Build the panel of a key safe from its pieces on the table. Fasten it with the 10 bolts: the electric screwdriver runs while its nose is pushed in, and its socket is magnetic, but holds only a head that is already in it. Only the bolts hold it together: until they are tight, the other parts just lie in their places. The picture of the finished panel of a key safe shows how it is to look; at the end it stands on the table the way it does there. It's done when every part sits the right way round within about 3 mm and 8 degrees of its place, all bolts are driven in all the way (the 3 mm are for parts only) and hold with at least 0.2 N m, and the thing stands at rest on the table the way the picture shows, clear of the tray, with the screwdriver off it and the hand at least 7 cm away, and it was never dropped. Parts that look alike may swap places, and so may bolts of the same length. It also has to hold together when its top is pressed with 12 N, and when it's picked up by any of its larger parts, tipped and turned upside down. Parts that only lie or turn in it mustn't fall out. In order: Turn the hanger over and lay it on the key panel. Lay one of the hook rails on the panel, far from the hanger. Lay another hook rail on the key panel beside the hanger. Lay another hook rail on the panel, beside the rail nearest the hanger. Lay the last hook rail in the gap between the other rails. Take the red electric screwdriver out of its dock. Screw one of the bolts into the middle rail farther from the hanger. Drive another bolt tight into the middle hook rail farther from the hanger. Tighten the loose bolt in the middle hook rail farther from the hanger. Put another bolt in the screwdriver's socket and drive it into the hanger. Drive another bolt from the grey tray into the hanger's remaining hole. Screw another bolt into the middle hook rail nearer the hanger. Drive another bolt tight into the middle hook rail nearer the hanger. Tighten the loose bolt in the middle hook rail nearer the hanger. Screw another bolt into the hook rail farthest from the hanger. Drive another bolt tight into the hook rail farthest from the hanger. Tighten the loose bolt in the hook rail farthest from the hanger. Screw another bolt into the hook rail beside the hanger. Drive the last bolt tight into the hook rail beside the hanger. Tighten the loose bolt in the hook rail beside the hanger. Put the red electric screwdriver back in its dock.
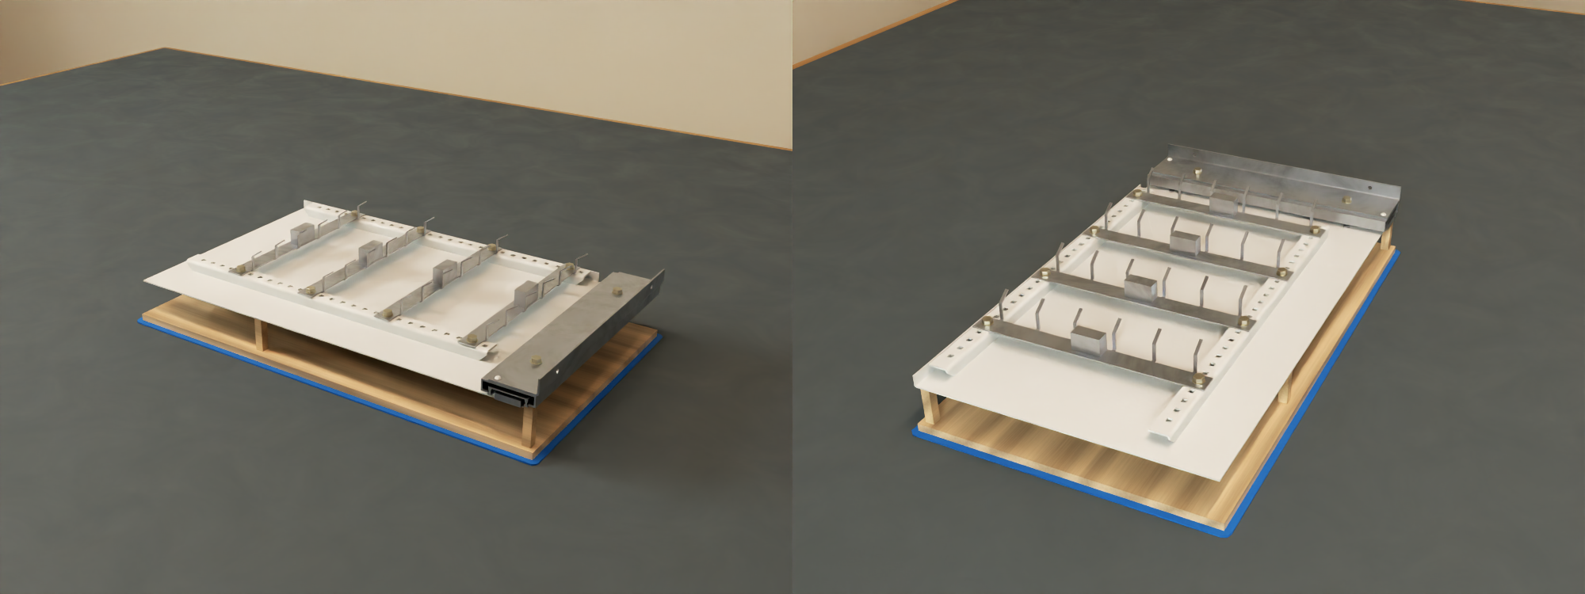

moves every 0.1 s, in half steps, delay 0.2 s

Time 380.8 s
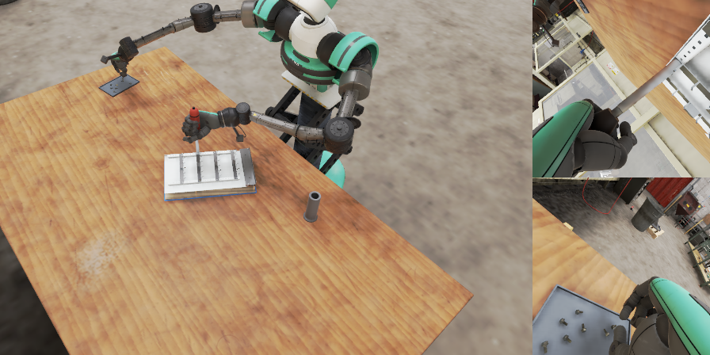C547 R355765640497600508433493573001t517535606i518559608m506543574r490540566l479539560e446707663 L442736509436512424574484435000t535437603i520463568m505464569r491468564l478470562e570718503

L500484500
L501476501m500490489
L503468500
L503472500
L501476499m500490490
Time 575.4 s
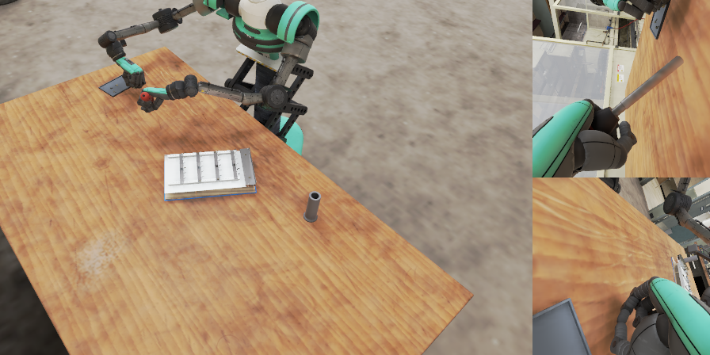C547 R374771621494593465599501487000t518539606i520552608m506545566r490542559l479541553e397735706 L394753560446567450582529450000t535436603i520462567m506464568r490468563l478469561e519746588

R509514497499486501500 L427526557525496509500e442490540
R503512503 L443526553519496509500e459490527
R501506501500500500500 L463526551512498508500r499491492e477494516
L483522540e493498507
L493516534e500500503
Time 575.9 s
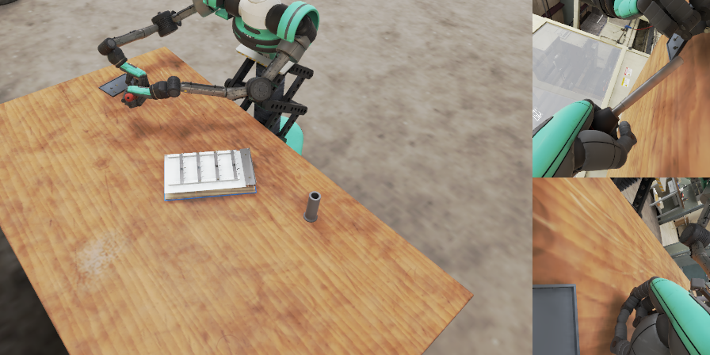C547 R378774620502592460599503512000t518539606i520552608m506545566r490542559l479541553e397735700 L375761575443573463581544461000t535436603i520462567m506464568r490468563l478469561e504744596

L499512525e501500499
L499510520
L501504510
Lr500491492
L501498501
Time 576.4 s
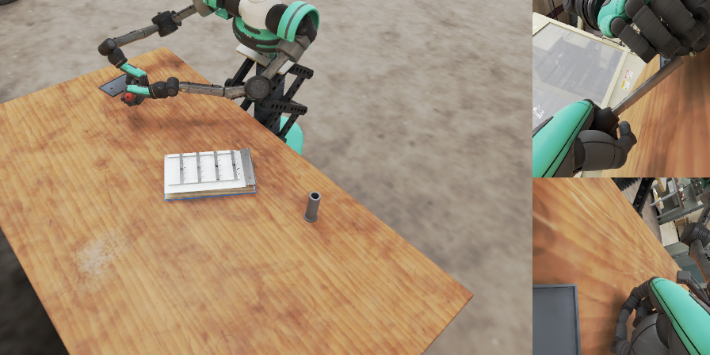C547 R378774620502592461599503512000t518539606i520552608m506545566r490542559l479541553e397735700 L372765583441573464580546462000t535436603i520462567m506464568r491468563l478469561e503744597

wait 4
Lr499491492
hold
hold
hold
Lr498491492
hold
R501496501t500504497i500495497r500500499 L503500500
Rt500505497m500500498r499501498l500501499 L504504502
Rl500501498 L504508504
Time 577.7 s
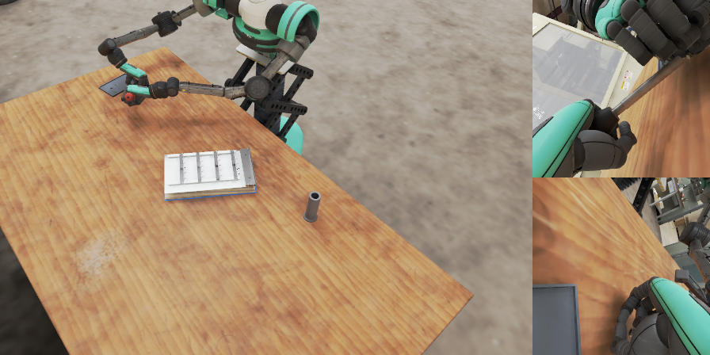C547 R378774620502592461599503512000t518539606i520552608m506545566r490542559l479541553e397735700 L372766583441573464580546462000t535436603i520462567m506464568r490468563l478469561e503744598

Ri501495497m500500498r500501498 L504508507
Rm500500498 L501506510e501502499
R500500500 L500504508
Rr500500499 L498504507e499494496
L500506508r499491492
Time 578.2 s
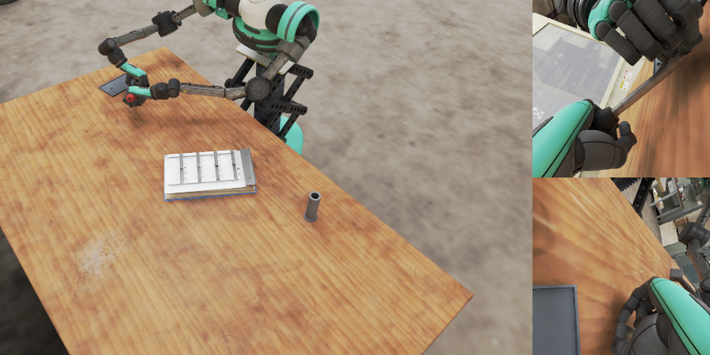C547 R378774620502592461599503512000t518539606i519552608m507545563r490543557l478542551e397735700 L373768585441573464580546462000t535436603i520462567m506464568r490468563l478469561e504745598

L501504510e500496497
L500504511m499490492
L498504510
L497506511
R502494496496498501500 L498506513e497502503
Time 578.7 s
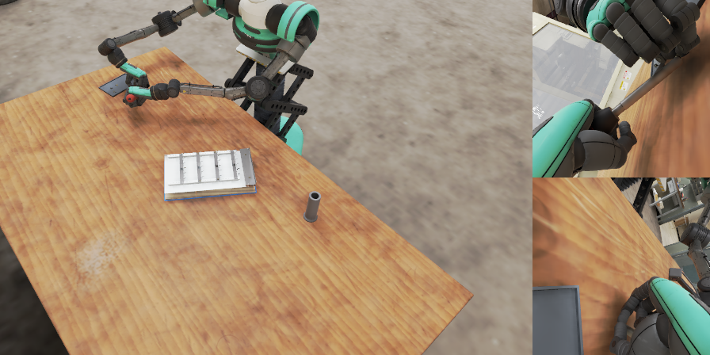C547 R378774620502592461599503512000t519539606i519552608m507545563r490543556l478541551e397735700 L372769586441573465580546462000t535436603i520462567m505464568r491468563l478469561e504744597

R502494496486492505500 L498504513
R500494497477486505500i501494497 Lr500491492
R501494499473488503500
R500494497476498498500
R502494496486512491500
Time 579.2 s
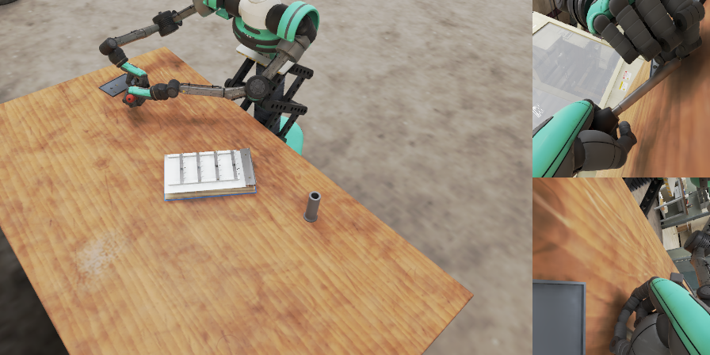C547 R378775620503588452598506518000t519539606i519552608m507545563r490543556l478541551e397736702 L372770587441573466580547463000t535436603i520462567m505464568r491468563l478469561e504744597

R502492493496518487500
R503494494500514492500 L501502501
R502494496499506496500t498504498i501496497 L501500499m500490491e502498496
R502494496t499503498i501497497m500500502r500500501 L503496497
Rl501500501 L502494496
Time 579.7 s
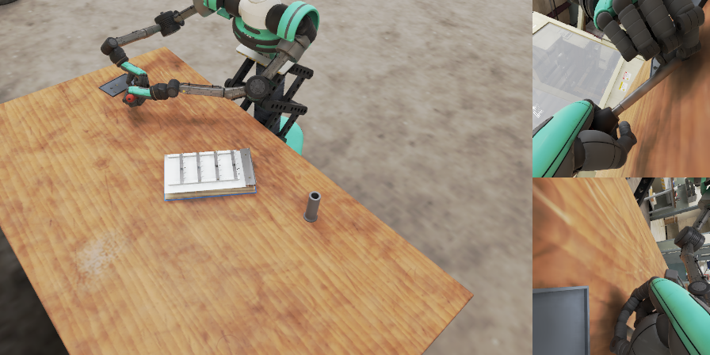C547 R378775620504584446600501509000t519539606i519551608m507545563r490543556l478541551e399739707 L372770587441574466580547463000t535436603i520462567m505464567r491468563l478469561e504743597

Rt499503499m500500503r500499502l501499502 L502494496i500491490r499491492
L502494496m500490492
L503496497
hold
Lr498491491
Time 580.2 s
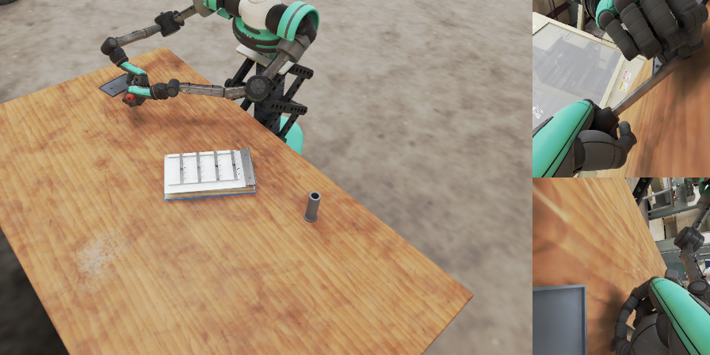C547 R378774619504583445600501509000t518540606i520551608m507545566r490542558l479541553e399739707 L372768586441573465580546462000t535436603i520462568m505464567r491468563l478469561e504742595

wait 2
Li501492489l501492487
Rt499501499i500497498 L501498499
L502496496
Rm500499501r500500501l500500501 L502494493
Rt500501500i501498499m500499502 L502492490r499490492
Rt501500500i500499499m500499503r500499503l500499502 L503492489
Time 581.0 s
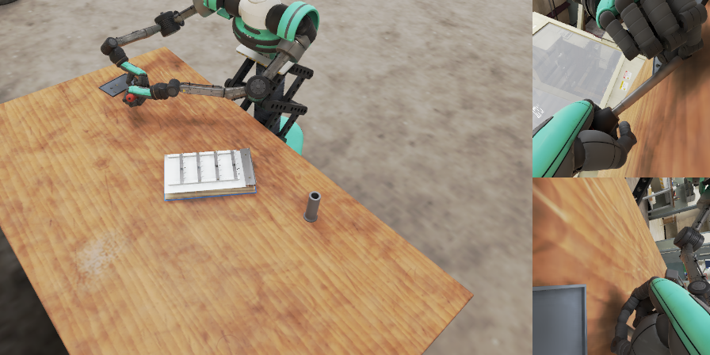C547 R378774619504584445600501509000t517539606i519552608m507545566r490542558l479540553e399739706 L373768585441573465580546463000t535436603i520462567m506464567r490468563l478469561e504743595

Rm500500503l500499503 L503492489
Rt501501499i500499499m500500503r500499503 L502492490
Ri500499500 L500492494
L500494497
Rt500501500 Ll500491488
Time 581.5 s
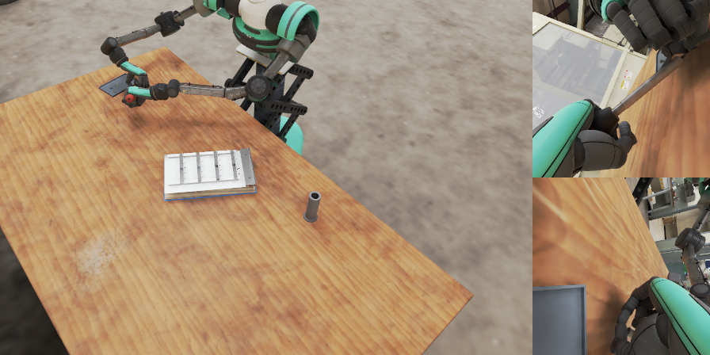C547 R378774619504584445600501509000t518539606i519551607m507543569r490541562l479539556e399739707 L373767583441573464580546462000t535436603i520462567m506464567r491468563l478469561e505741593

Rm500500501
hold
hold
hold
hold
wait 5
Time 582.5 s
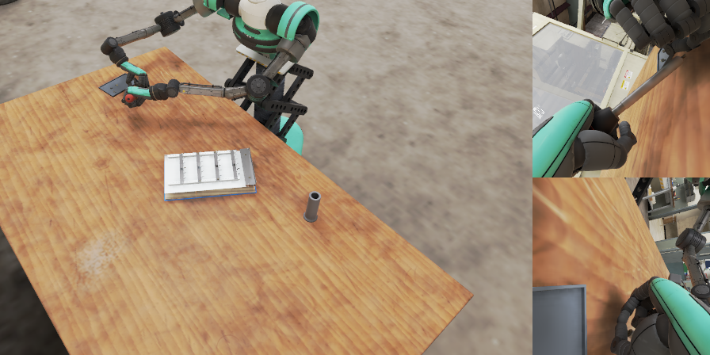C547 R378774619504584445600501509000t518539606i519551608m507543571r490540563l479539557e399739707 L373767582441573464580546462000t535436603i520462567m506464567r491468563l478469561e504741593

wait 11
Li500492489
hold
hold
hold
hold
Ll500492488
Lr499490492
hold
R500498503l500500501 L503496497
R500494506t500499500i500502500m500500501r500500502e496492507 L505492490i501492489
R497488508503506500500t500496500i499506500m500500502l500500502 L511484476497500497500
R491484508506518500500t500495500i499508500 L525470460489502494500
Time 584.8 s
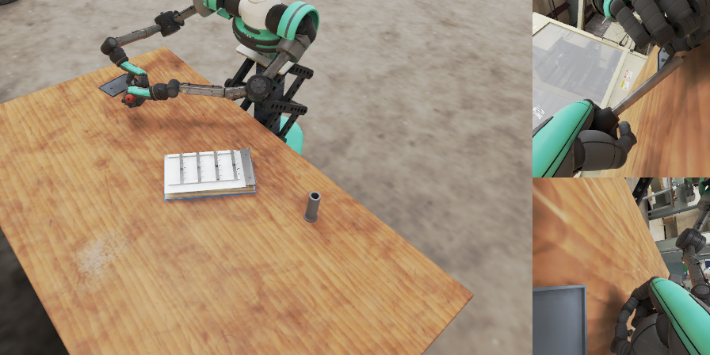C547 R378774620504584445600501509000t518539606i519551608m507543571r490540563l478539557e399739707 L373767582441573464580546462000t535436603i520462567m506464567r491467563l478469561e505741593

R486482505510530499500m499500502r500500502l501500502 L543460443481504491500
R480482505513538496500 L556454434473504492500
R479484501514542495500 L561452427469504490500
R477490499514546495500 L562452426468506489500
R476492498514546495500 L559450426468506492500
